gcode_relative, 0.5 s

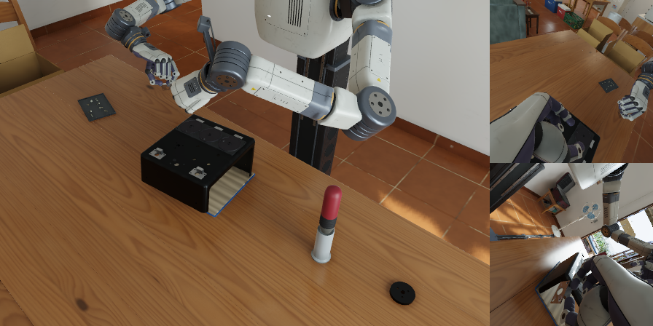R 423 -222 938, 23 38 -90, -44 86 25, 5, tips 18 32 106, 18 60 107, 6 45 63, -10 43 56, -22 42 51. L 520 31 1074, -60 -51 -62, -78 54 31, 17, tips 15 -24 124, 15 -69 126, 6 -44 74, -10 -40 66, -21 -39 59. Base. Camera 1075 708 1611, -55 -51 -66, -68 74 0

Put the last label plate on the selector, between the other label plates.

T1 G91 G1 X27.0 Y98.7 Z45.8 A8.1 B-14.1 C5.1 S0.0
T2 G91 G1 X-5.0 Y-2.8 Z1.1 A-2.6 B-4.6 C-4.3 S17.5
